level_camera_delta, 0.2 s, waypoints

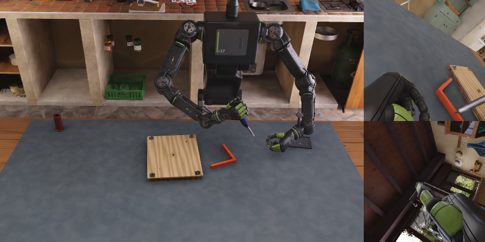R 304 897 1472, 76 -52 38, 28 -27 -92, 0, tips 65 95 80, 22 45 72, 5 44 73, -11 41 73, -29 45 71. L 418 1126 1442, -92 28 28, 23 -20 95, 0, tips 18 -40 106, 19 -52 108, 7 -44 71, -10 -40 64, -21 -39 58. Base. Camera 1201, 1 57 82, 100 -1 0

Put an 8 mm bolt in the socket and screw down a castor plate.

R476497512505516508500t499500499i500500496m500500495r500500495l500500499 L500500500500500500500t500500499i500501500m500500499r500500500l500500500 B500500500
